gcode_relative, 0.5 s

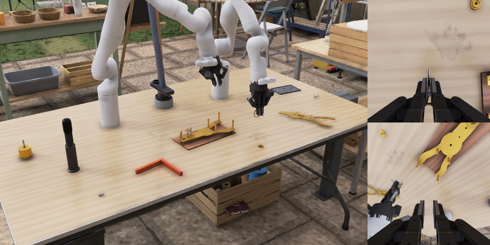R 410 46 260, -12 38 -92, -75 -64 -17, 15. L 468 259 89, 17 -1 -99, -8 -100 0, 6. Camera 1775 -952 876, -77 47 -44, 52 85 -1

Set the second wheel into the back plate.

T1 G91 G1 X17.6 Y60.1 Z-37.0 A8.1 B2.2 C-15.5 S14.6
T2 G91 G1 X-2.8 Y-9.5 Z10.1 A-1.3 B-9.1 C-21.2 S0.4
